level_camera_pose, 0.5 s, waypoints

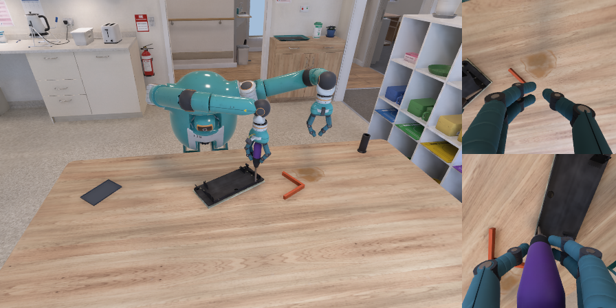R 115 671 990, -2 100 0, -79 -1 61, 28, tips 0 -23 144, 12 23 146, -12 23 146. L 383 585 1065, 1 100 0, 99 -1 -13, 10, tips 0 14 146, 12 -12 146, -12 -13 147. Base. Camera 1586, 0 55 84, 100 0 0
R529668498498600500421499561028t500500500i500500500m500500500 L596646516501600500599499487010t500500500i500500500m500500500 B500500500

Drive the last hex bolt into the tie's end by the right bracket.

R529669498498600500421499561012t500510498i500493498m500493499 L596646516501600500599499487009t500499499m500501500 B500501500
